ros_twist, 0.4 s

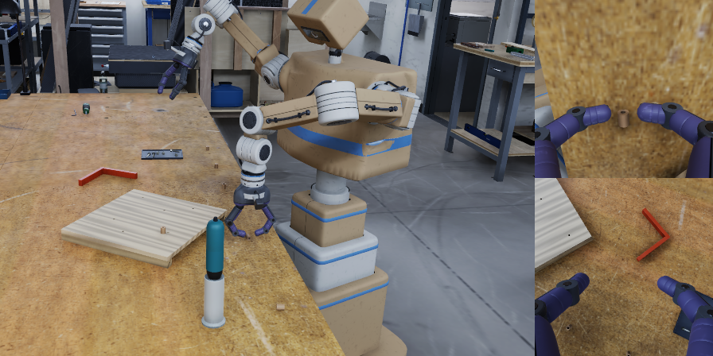R 426 -320 1049, 53 0 -85, 0 -100 0, 70, tips 0 -44 146, 0 43 147. L 430 192 779, 0 0 -100, 95 -30 0, 23, tips 0 20 130, 0 -19 130. Base. Camera 1151 1299 1440, -53 -77 -35, -83 55 5

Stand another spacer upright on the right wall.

right_twist: {linear: {x: 0.000, y: -0.001, z: 0.000}, angular: {x: 0.00, y: 0.00, z: 0.00}}
right_gripper: {position: 0.070}
right_thumb: {thumb_x: 0.000, thumb_y: 0.000, thumb_z: 0.000}
right_index: {index_x: 0.000, index_y: 0.000, index_z: 0.000}
left_twist: {linear: {x: -0.014, y: -0.036, z: -0.044}, angular: {x: 0.00, y: 0.00, z: 0.09}}
left_gripper: {position: 0.023}
left_thumb: {thumb_x: 0.000, thumb_y: 0.000, thumb_z: 0.000}
left_index: {index_x: 0.000, index_y: 0.000, index_z: 0.000}
cmd_vel: {linear: {x: 0.000, y: 0.000}, angular: {z: 0.000}}
